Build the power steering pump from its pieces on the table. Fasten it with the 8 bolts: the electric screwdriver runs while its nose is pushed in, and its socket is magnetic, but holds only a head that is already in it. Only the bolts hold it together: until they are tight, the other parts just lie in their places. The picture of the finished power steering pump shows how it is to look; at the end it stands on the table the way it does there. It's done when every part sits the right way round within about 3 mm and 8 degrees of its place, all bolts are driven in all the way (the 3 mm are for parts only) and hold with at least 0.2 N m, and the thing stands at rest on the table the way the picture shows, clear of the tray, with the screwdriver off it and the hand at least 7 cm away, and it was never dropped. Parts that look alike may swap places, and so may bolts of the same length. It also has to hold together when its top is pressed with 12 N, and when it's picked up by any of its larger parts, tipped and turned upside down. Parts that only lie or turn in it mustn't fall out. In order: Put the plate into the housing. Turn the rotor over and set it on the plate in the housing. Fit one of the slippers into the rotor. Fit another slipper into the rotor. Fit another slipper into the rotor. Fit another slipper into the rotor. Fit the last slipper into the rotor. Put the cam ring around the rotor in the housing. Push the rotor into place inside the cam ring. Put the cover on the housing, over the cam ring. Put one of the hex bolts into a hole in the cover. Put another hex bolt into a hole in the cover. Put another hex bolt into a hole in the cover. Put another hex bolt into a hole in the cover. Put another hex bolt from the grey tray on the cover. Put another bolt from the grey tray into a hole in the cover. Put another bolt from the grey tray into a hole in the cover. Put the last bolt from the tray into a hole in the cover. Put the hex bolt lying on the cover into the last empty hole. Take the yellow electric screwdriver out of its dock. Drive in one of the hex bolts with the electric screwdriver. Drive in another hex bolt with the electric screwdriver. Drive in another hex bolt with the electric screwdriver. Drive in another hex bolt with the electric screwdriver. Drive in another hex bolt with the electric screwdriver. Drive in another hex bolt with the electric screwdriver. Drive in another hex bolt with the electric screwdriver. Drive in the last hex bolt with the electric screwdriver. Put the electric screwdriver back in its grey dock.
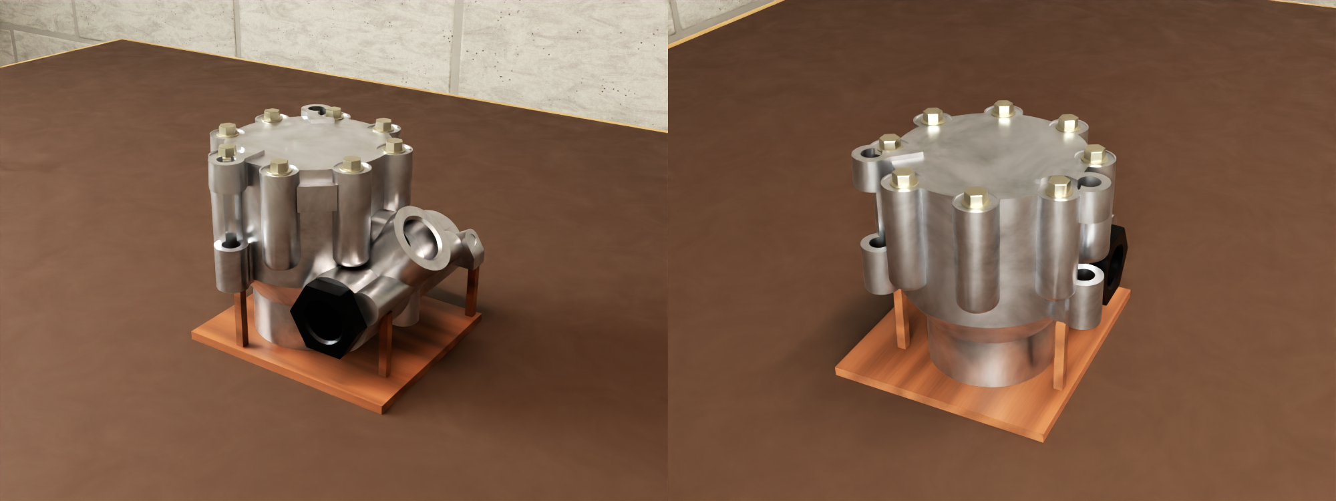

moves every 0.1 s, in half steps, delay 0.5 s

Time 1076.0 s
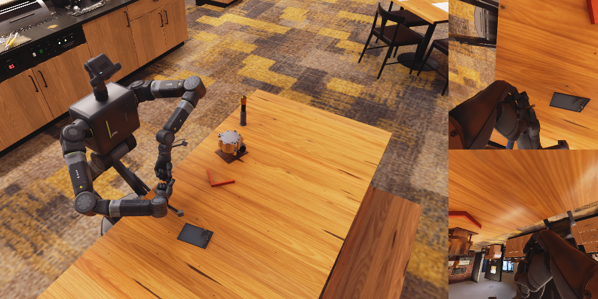C542 R431801530529483594456585529009t517530607i518564608m507544573r490540565l478540557e349780479 L428799525522540411541414472000t517464606i520448608m507455563r490457556l478458551e458726620

R484506449498498498500t500502500i500497500 L497492520500498502500
R494506460492496494500t501502499i500497499m500500499r500500499l500500499 L513492533498490506500
R507506474485492487500t501504498i501495498m501500497r500500497l500500497 L530494541495484514500t502495498
R519506483477488483500t500504498 L546496554493478520500
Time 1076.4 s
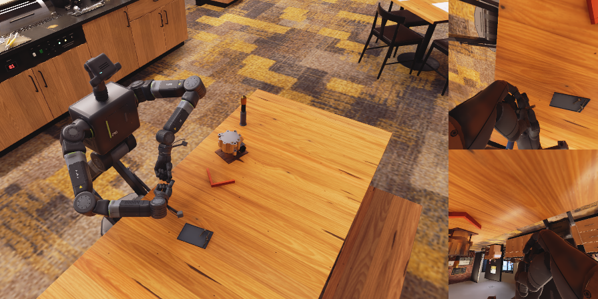C542 R431801527529483594456585529008t517531607i518564608m506544574r490540566l479539560e349780478 L428799525522540411541414471000t517464606i520449608m507455563r490457556l478458551e458726620

R523506481473486481500i500497499m500500497r500500497l501500497 L553496563493474524500
R523508479471486479500t500503500m500500497r500500497l501501497 L559498571493470526500
R521508475469486479500t500497502i499503502m500500502r500500502l500500502 L561498571493470528500
R521508475469486477500m500500502r500500502l500499503 L559496571493470528500
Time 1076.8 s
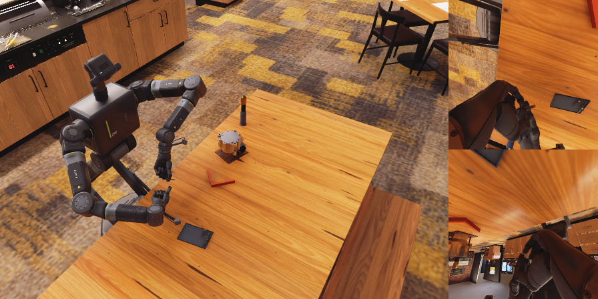C542 R429803518527485595458587526005t518532606i518562607m506543573r490540566l479539559e349778477 L429798529524540412545414474000t517464606i520449608m507455563r490457556l478458551e460727627

R521506477469486477500m500500502 L559494571493470528500e485512601
R521506475469486477500m500500502r500500502l500500502e516474497 L559496569493470528500
R519504475467486476500 L563496569491470528500e476516591
R519512475467486478500m500500502 L561500569493470528500
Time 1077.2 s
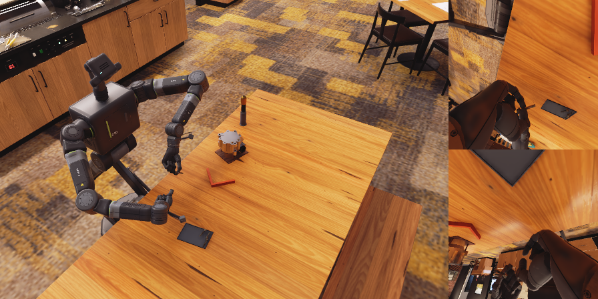C542 R433805514517499599469595506000t518536605i519558606m506544570r490540562l479540555e355774478 L441798541534540415562422487000t518464606i520449608m507455563r490457556l478458551e461731647

R521500475469484477500 L563488565491468526500
R519508477469484477500 L559496567493470528500
R519510479469486477500 L559494567493470528500
R519506479469486477500 L561494567493470528500
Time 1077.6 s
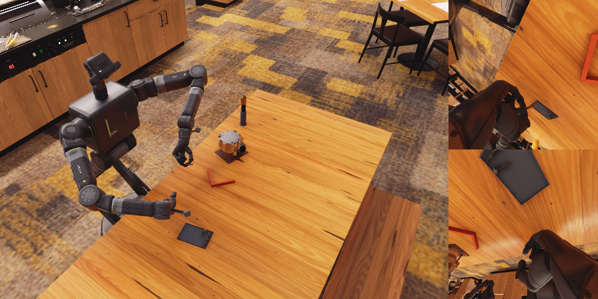C542 R437808509508518598485597483005t518533607i518562608m507543573r490540565l479539559e358769478 L453798555542543420576435505000t518464606i520449608m507455563r490457556l478458551e458735666

R519506479469486477500 L561494567493468528500
R517508479469484477500 L563496567493468528500
R517510477469486477500 L561496565493470528500
R517508477469486477500 L561496565493470528500
